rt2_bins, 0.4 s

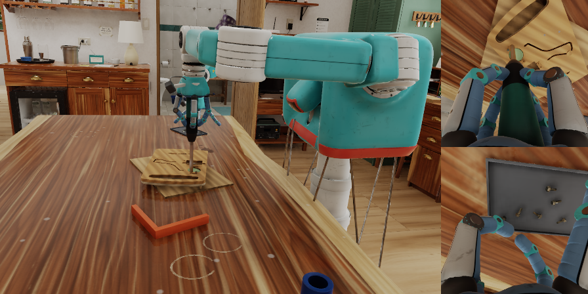R 387 -513 796, 0 0 -100, -10 -100 0, 7, tips 0 -10 111, 96 0 109, 0 10 111, -92 0 112. L 436 27 940, 0 -5 -100, 100 4 0, 21, tips 0 17 122, 17 0 122, 0 -17 122, -18 0 122. Base. Camera 477 953 1166, -12 -95 -30, -99 12 5

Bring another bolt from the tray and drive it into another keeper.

0 128 128 128 128 128 128 240 128 128 128 128 128 128 128 128 128 128 128 128 128 128 135 128 127 135 244 128 128 128 128 128 127 128 128 128 128 128 128 128 128 128
